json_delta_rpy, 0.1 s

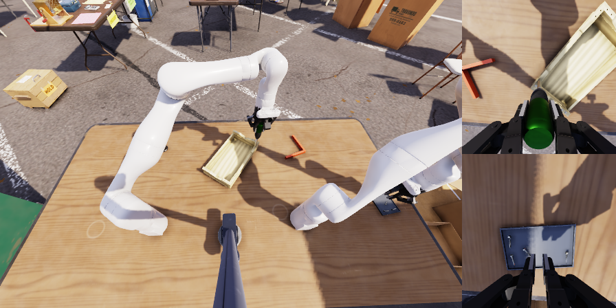R 143 -758 826, 0 0 -100, 100 9 0, 12. L 443 -158 973, 0 0 -100, -8 100 0, 32. Camera -90 -2 1573, 54 -2 -84, -3 -100 0

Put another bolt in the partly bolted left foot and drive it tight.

{"left": {"grip": 0.00}}
